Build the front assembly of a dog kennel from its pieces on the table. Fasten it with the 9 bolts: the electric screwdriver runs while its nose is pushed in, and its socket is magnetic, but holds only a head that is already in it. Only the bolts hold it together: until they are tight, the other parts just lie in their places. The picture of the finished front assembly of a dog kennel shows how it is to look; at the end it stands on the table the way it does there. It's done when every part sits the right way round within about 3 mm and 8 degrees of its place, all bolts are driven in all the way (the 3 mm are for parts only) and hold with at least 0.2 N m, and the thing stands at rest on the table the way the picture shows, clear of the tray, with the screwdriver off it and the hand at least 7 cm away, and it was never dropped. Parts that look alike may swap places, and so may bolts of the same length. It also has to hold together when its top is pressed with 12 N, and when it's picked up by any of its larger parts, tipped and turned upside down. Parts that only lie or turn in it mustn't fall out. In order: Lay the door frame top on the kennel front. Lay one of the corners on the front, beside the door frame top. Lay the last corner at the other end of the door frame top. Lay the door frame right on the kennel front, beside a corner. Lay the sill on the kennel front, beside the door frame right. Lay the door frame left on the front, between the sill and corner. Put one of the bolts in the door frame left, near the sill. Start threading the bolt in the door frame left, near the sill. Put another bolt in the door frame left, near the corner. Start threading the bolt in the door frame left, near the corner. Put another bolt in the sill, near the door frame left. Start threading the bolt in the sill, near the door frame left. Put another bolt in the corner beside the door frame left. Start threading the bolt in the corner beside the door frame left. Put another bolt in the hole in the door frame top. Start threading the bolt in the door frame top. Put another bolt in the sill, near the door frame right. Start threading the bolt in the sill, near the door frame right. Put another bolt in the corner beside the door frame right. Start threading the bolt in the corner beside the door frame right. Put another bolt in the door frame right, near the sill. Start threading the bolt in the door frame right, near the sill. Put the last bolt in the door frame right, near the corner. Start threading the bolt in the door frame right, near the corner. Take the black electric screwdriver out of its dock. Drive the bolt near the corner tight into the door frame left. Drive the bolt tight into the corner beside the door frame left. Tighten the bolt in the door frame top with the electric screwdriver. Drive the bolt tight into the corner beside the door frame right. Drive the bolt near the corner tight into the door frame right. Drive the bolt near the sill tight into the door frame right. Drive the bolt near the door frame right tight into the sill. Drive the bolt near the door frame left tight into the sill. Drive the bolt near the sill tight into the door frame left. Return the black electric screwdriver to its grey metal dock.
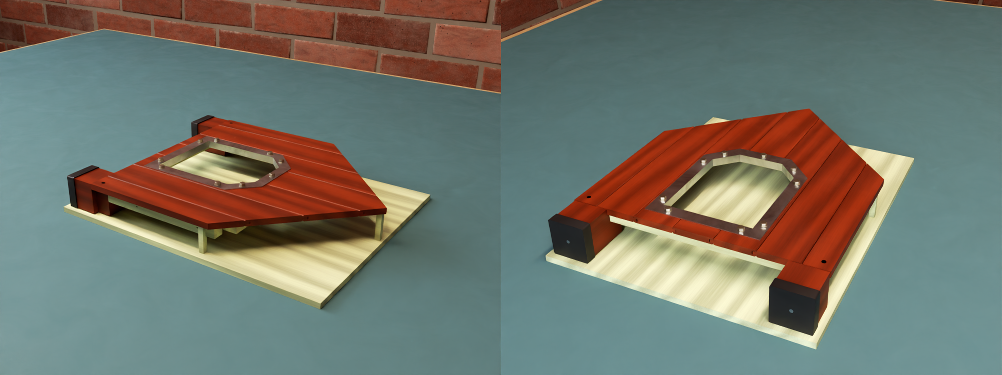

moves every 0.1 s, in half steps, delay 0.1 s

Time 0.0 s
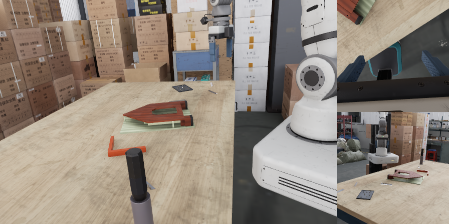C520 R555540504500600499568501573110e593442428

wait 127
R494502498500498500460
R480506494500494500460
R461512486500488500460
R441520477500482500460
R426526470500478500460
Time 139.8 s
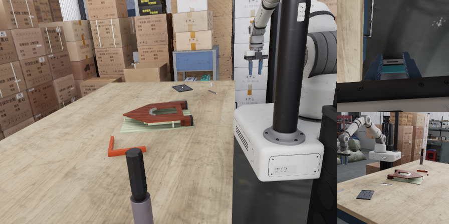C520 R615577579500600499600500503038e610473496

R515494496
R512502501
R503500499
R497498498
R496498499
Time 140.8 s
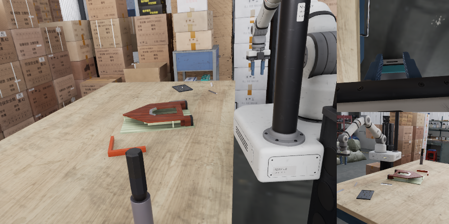C520 R617576577500600499600500501038e611473495

hold
R498498499
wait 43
R500500500500492500540
R500500500500480500540
R500498500500466500540
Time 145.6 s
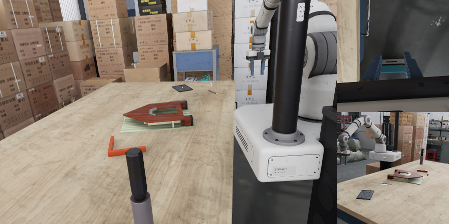C520 R617576577500600499600500508051e611473495

R500498500500452500540
R500498500500440500540
R501500498500434500532
R501500498500432500500
R500500500500432500500
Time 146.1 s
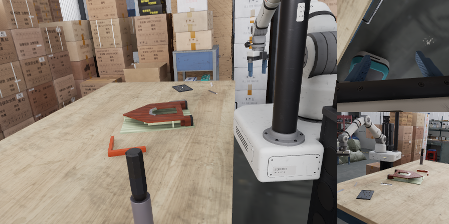C520 R617576577500600499581500558096e611473495

R500500500500432500500
R498500499500430500500
R500500500500432500500
R500498500500434500500
R500500500500442500500
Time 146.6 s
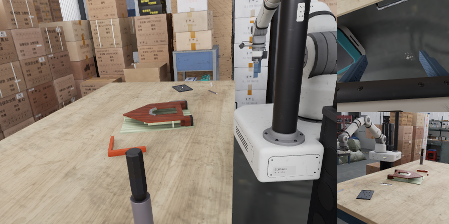C520 R617576577500600499532500595101e611473495

R500498500500454500500
R500500500500470500500
hold
hold
R498498499500500500500
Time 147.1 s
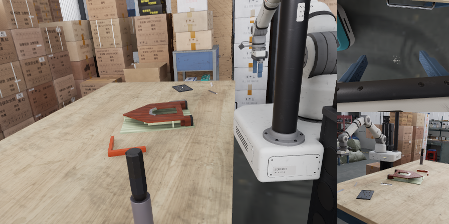C520 R617576577500600500509500600101e611473495

hold
hold
R500500500
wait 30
B503499497
B508499497
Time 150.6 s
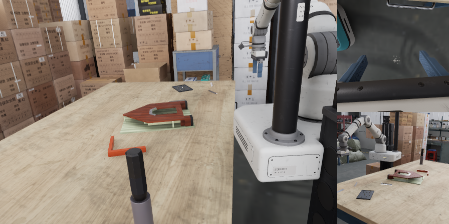C520 R617576578500600500509500600101e611473496

B514499499
R496500502 B518499501
R490500500500498500500 B522499504
R488500499 B527499505
R490500500500498500500 B531499507
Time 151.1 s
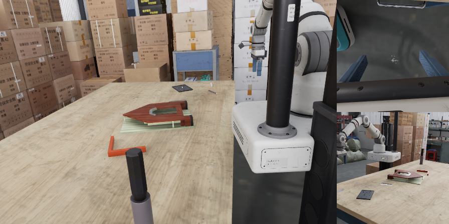C520 R619576588500600500510500600101e612473506

R492500502 B535499508
R493498500 B538499508
R494500501 B541500508
B544500508
B546500508
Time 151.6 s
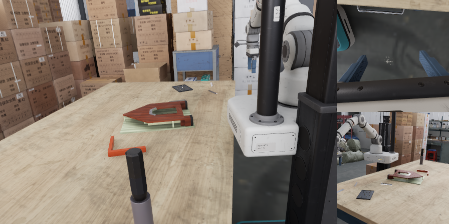C520 R618576607500600500509500600101e612473522

B547500508
B548501508
R498500499 B549501508
B549501508
B549501508
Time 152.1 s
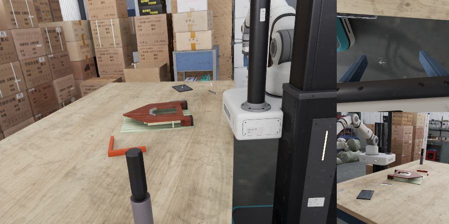C520 R618576635500600499509501600101e612473553

R498498499 B548502508
B546502507
B544502507
B541503506
B538503506
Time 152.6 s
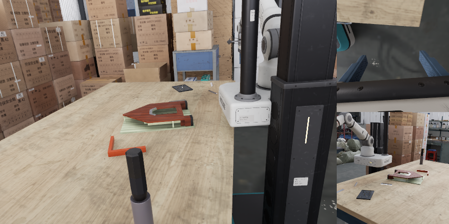C520 R618576657500600499509501600101e613473572

R502498497 B535503503
R508498498 B531504500
R511498498500502500500 B527504499
R511498498 B523504495
R514498497500502500500 B518504493
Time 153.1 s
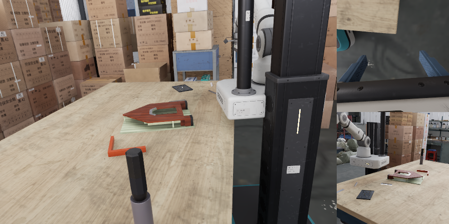C520 R616576675500600499507501600101e612473592

R514498497500502500500 B513504492
R509498497 B508504492
R504498498
hold
R498498499
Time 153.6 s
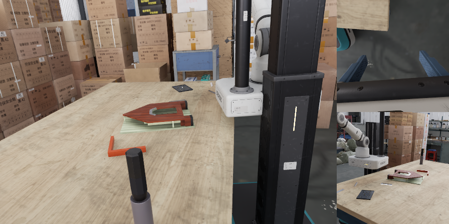C520 R620576678500600499509501600101e614473596

R494498501
R493500500
hold
R497498501
R497500501
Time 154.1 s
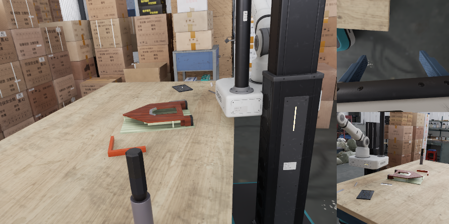C520 R619576678500600499509501600101e613473596

hold
hold
B500500500
hold
hold
hold
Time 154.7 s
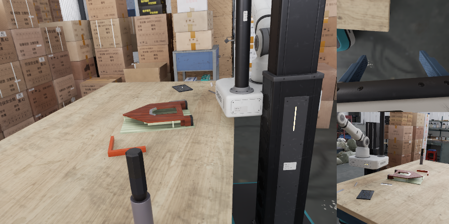C520 R619576678500600499509501600101e613473596

hold
hold
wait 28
R497500498
R482504495
R462508491
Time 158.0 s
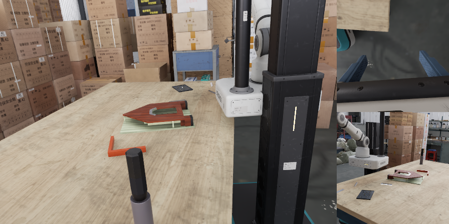C520 R618576678500600499509501600101e612473596

R436512483
R416516477
R403518468
R398520462
R398520458
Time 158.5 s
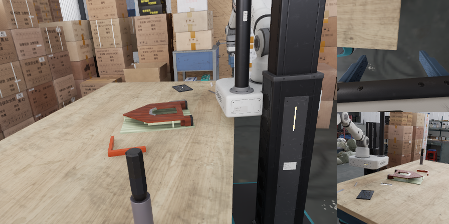C520 R601580673500600499509501600101e604471594

R402520456
R407522452
R414526449
R431532456
R451536469
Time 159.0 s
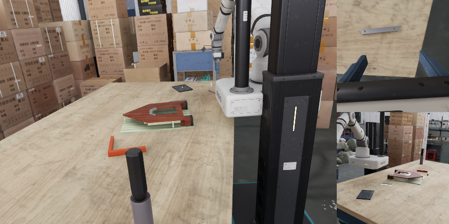C520 R576586661501600499509501600101e590468591

R472536484
R487530491
R495518497
hold
hold
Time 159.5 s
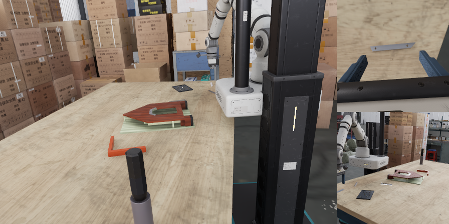C520 R568594656500600499509501600101e586471592

hold
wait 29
R501500498
R505510496
R511522495
R513534495500498500500
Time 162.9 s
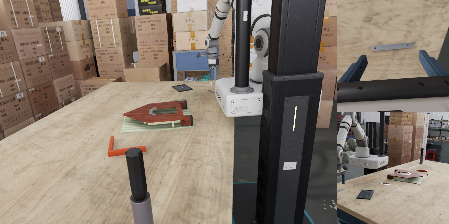C520 R569596656500600499509501600101e586472592

R513540495
R509536494
R504524498
R501512498
hold
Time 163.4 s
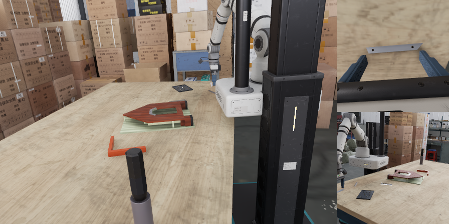C520 R571604655500600499508501600101e586475595

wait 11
R500500500
R500502500
R498504499
R498504499
R498504499
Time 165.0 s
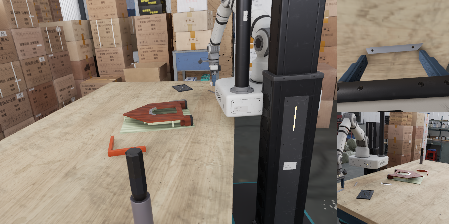C520 R571605655500600499508501600101e586476595

R500506500
R500506500
R500506500
R500500500
hold
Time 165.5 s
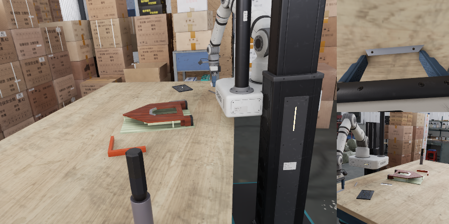C520 R571605655500600500508500600100e586477595

hold
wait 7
R502500501500500500497
hold
hold
R500500500500500500497
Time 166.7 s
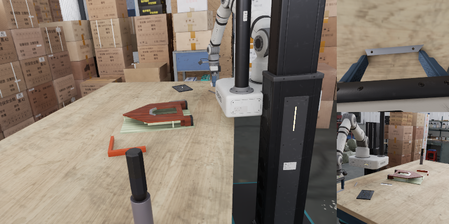C520 R571605655500600499508501600097e586477595

hold
R500500500500500500497
hold
R500500500500500500497
hold
hold
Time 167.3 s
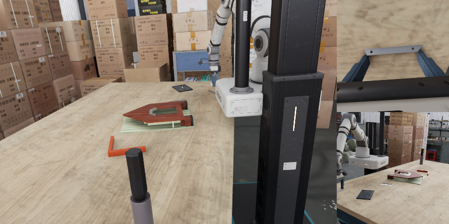C520 R571605655500600500508500600092e586477595

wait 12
R498498499
R499490497
R501478498
R501460498
R497446498
R486436495500502500500
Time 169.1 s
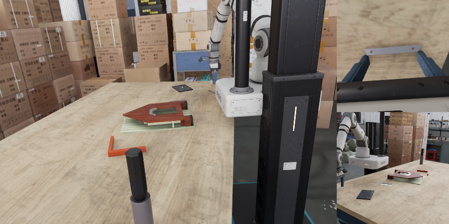C520 R571598655500600500508500600092e587472592

R473436489500506500500
R454450479500512500500
R436470466500516500500
R420486453500520500500
R412492445500524500500
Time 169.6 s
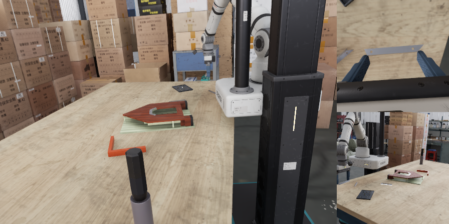C520 R560587649500600500518500598092e583465586

R410496437500526500500
R411498435500526500500
R413500432499524502500
R414500430499524502500
R418500425500526500500
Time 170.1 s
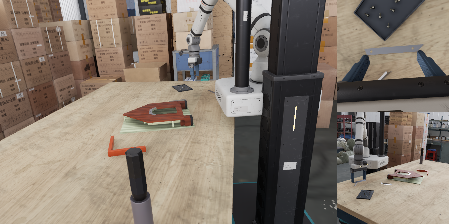C520 R534586631500600500542500591092e568461575

R420500422500526500500
R426500416499526502500
R431500412499526502500
R433498409499528502500
R436498409500528500500
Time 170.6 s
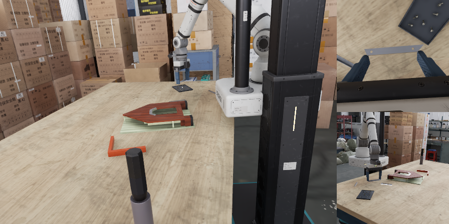C520 R516587611501600500561500579092e559459566

R443500406500528500500
R448502405499526502500
R454502404499528502500
R458500402500528500500
R459498397498528499500
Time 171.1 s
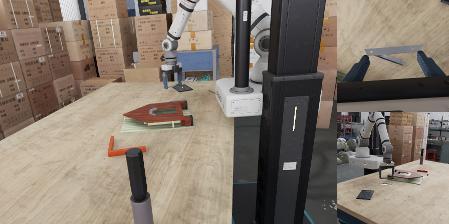C520 R501587583501600500581499559092e549456550

R462496395497528501500
R472498392499530502500
R477498391499530502500
R483496390499528502500
R487496390500528500500
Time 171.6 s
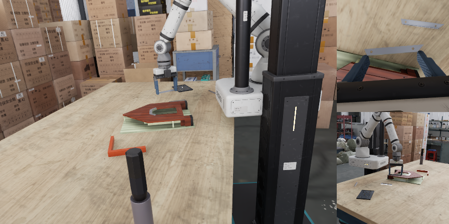C520 R494586557500600500593500537092e545453538

R497500387500530500500
R502504390497530501500
R504506401497526501500
R506506420498522499500
R506506441500518500500
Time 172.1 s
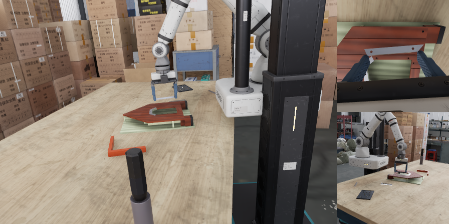C520 R493587527501600500599499511092e543451520

R505506465499512502500
R503502485
R501500496
hold
hold
hold
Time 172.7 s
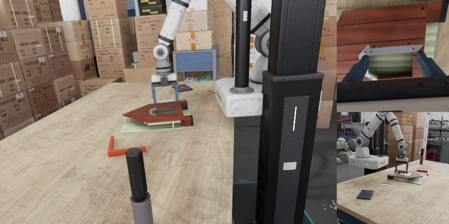C520 R494588522500600499600500506092e543451517

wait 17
R500508500
R500518500
R497526501
R497528501
R497524501
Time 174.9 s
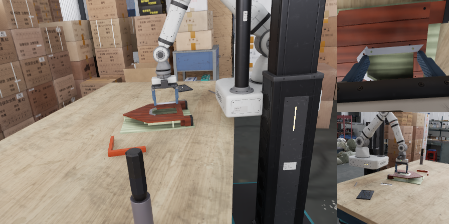C520 R494591523500600499600500506092e541453518

R500516500
R500506500
hold
hold
hold
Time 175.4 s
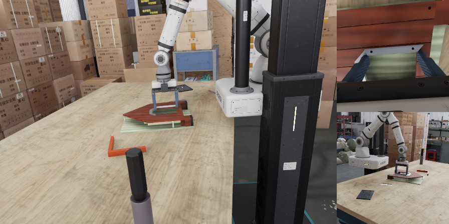C520 R494595523500600499600500506092e538455518

hold
hold
hold
R500500500500500500504
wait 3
R500496500
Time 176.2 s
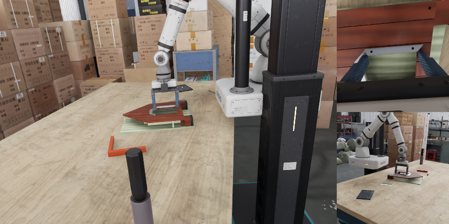C520 R494595523500600499600500506096e538455518

R500486500
R502476501
R500470500
R500474500
R500486500
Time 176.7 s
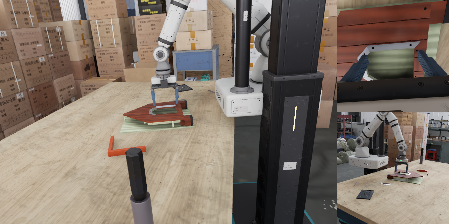C520 R494589523500600499600500506096e542451518

hold
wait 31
R500500500500500500504
R500506500
R499512502
R499518502501500498500
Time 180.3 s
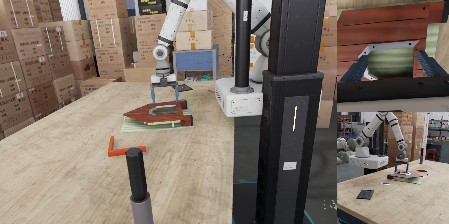C520 R494589523500600499600500506100e542452518

R499518502
R500516500
R500512500
R500510500
R500508500
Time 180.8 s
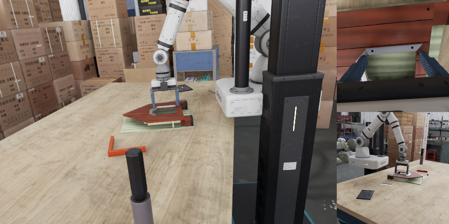C520 R493593523501600500600499506100e539454518

hold
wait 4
R500500500500500500497
R500500500500500500508
hold
R502500501500500500497
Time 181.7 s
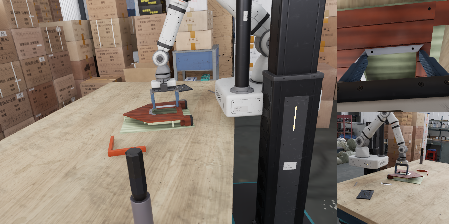C520 R493595523501600500600499506098e538455518

hold
hold
R500500500500500500508
R500500500500500500497
hold
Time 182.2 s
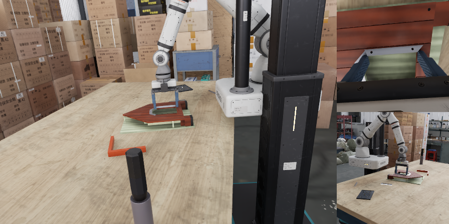C520 R494595523501600500600499506095e538455518

hold
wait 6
R500498500
R498494499
R500490500
R500486500
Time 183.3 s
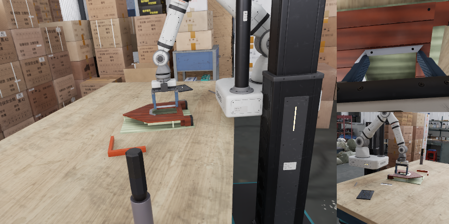C520 R493594523501600500600499506092e538455518

R500486500
R500492500
hold
hold
hold
hold
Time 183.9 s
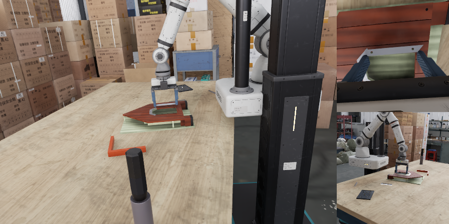C520 R493592523501600500600499506092e540453518

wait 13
R500504500
R500510500499500502500
R500512500
R500510500
R500506500
hold
